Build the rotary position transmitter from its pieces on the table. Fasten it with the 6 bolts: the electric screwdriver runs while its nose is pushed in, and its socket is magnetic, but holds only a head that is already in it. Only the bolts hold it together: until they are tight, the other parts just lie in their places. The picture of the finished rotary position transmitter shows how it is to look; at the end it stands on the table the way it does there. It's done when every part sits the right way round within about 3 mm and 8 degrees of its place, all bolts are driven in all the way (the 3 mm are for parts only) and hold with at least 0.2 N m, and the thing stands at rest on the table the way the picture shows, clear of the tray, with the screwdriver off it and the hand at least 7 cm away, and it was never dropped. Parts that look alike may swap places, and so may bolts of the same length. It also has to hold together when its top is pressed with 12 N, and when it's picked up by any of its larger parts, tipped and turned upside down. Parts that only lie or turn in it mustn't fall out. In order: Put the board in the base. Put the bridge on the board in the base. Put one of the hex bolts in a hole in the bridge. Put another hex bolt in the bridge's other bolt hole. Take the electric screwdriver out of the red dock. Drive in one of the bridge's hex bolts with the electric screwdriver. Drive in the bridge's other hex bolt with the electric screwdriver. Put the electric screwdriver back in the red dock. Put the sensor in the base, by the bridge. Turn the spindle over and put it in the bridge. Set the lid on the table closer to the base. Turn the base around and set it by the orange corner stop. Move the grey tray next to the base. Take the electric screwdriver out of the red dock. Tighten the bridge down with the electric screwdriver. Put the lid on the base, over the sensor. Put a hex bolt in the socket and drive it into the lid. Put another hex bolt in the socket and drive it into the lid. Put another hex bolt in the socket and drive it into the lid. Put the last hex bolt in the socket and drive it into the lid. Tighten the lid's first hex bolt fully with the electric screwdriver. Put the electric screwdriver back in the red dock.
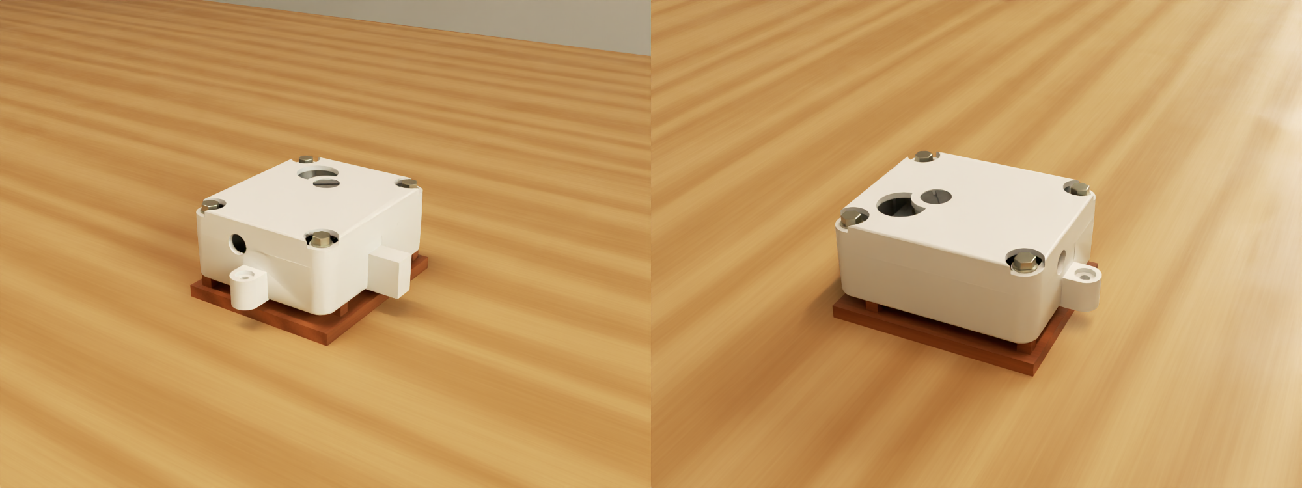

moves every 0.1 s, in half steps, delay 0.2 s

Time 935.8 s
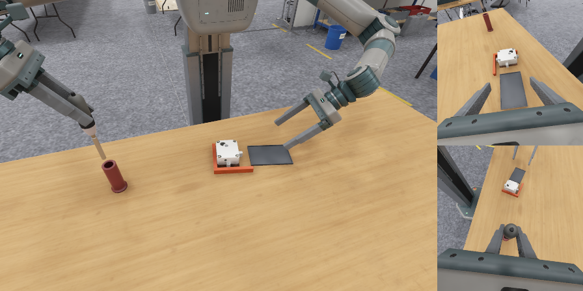C544 R421578357549586515529500404032e349526423 L549621390428569498497500600110e643564462

R501496504
hold
L500498502
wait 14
R501502504
R499516506
R500534508500502500500
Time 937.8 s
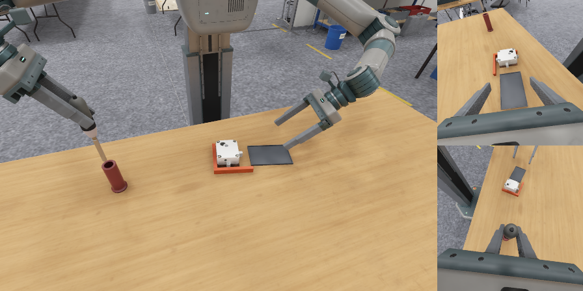C544 R421579358549586515529500404032e349526424 L549621390428569498497500600110e643564462

R500552508
R499562506
R499568504
R499568502
R499568504
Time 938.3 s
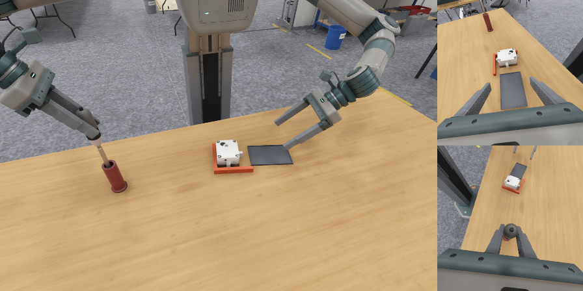C544 R420589358549586514529500404032e348527425 L549621390428569498497500600110e643564462

R499564504
R499556504
R500544502
R500534502
R502522501
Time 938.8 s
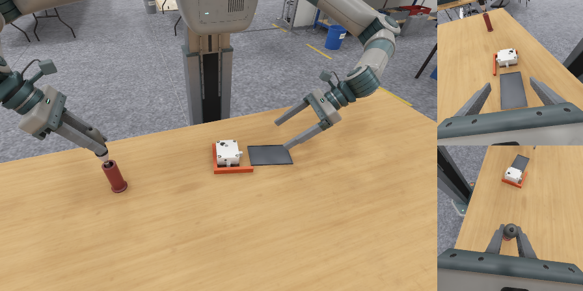C544 R420603359549586514529500404032e349530424 L549621390428569498497500600110e643564462

hold
hold
hold
R501496504
hold
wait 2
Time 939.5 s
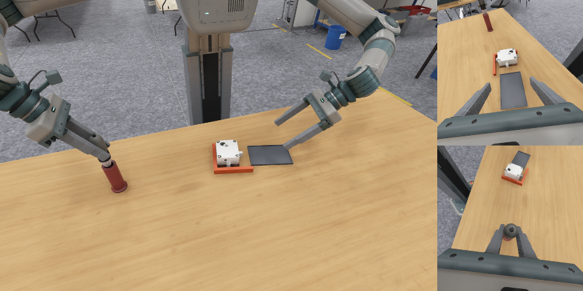C544 R420608359549586514529500404032e350532424 L549621390428569498497500600110e643564462

hold
R502500501
R502502501500500498500
R502506501
R500506502
R501506504
R501506504
R501506504
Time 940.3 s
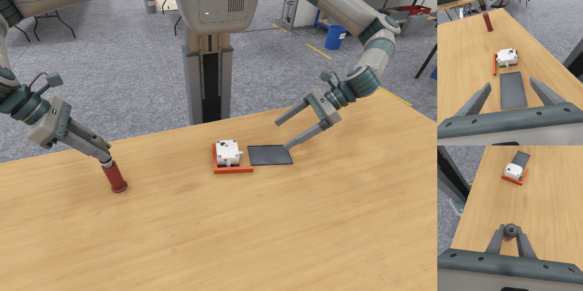C544 R420609358550586514529499404032e350533424 L549621390428569498497500600110e643564462

R499506504
R499506504
R501496504
hold
hold
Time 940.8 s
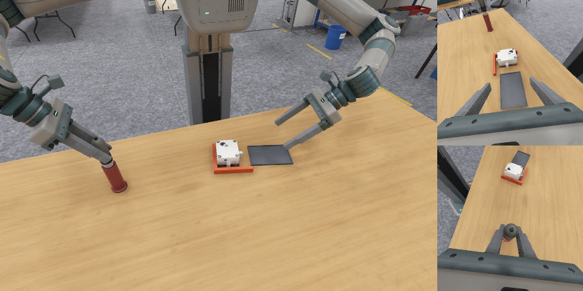C544 R421610358550585514529499404032e350533424 L549621390428569498497500600110e643564462

hold
R499496504
hold
R499498504500500502530
hold
hold
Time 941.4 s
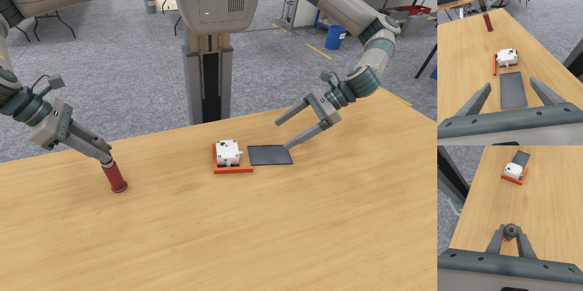C544 R421610358550586514529499404032e350533424 L549621390428569498497500600110e643564462

hold
hold
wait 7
R500496502
R492482500
R483466498
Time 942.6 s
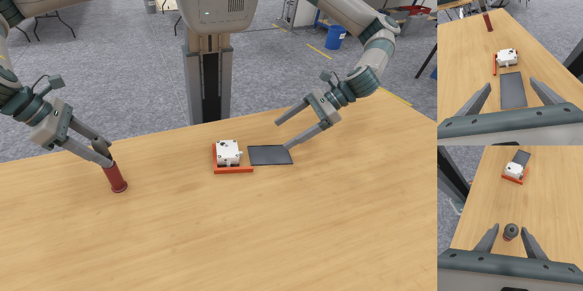C544 R420610359549586514529500404062e350533424 L549621390428569498497500600110e643564462

R470446495
R463434492
R461428491
R463430490
R473448492
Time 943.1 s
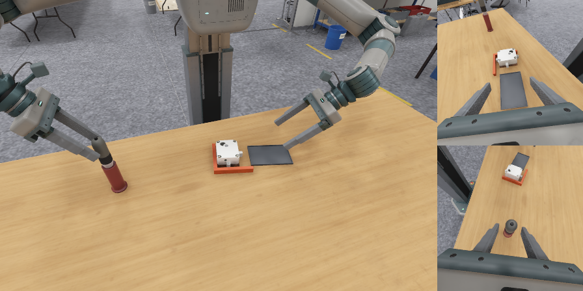C544 R415602357549586514529499404062e349530425 L549621390428569498497500600110e643564462

hold
hold
hold
hold
hold
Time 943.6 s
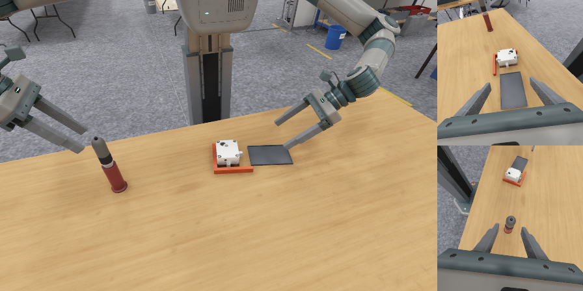C544 R411594356549586514529499404062e348528426 L549621390428569498497500600110e643564462

hold
hold
hold
hold
hold
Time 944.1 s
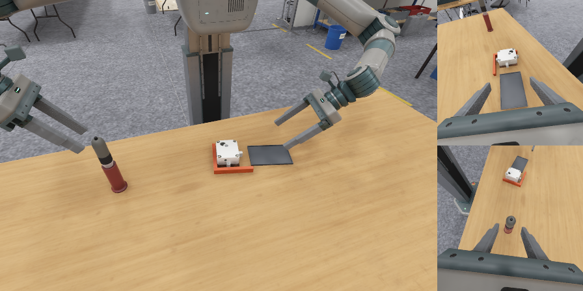C544 R411594356549586514529499404062e348528426 L549621390428569498497500600110e643564462

hold
hold
hold
hold
hold
